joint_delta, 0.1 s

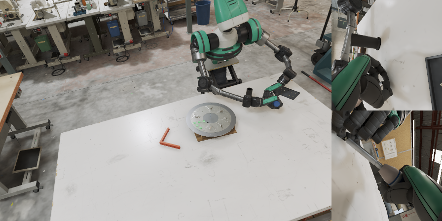R joints 59 9 -39 62 103 -40 -109, 690 91 48, 62 53 -58, -18 82 55, 0, tips 36 64 103, 20 36 70, 5 35 70, -9 31 66, -21 29 64. L joints 53 43 -42 97 91 -68 -98, 555 106 0, 47 -25 -84, 46 89 0, 0, tips 18 -40 106, 19 -52 107, 6 -45 63, -10 -43 56, -22 -42 51. Torso joints 150. Base. Camera 1562 -770 1064, -75 12 -66, 26 96 -13

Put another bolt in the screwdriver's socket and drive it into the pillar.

R499501497504497502507500t498502499i501508487m500508487r499510485l499510484 L499500499500499501499500t500496499i501505497m500500501r500500500l501501501
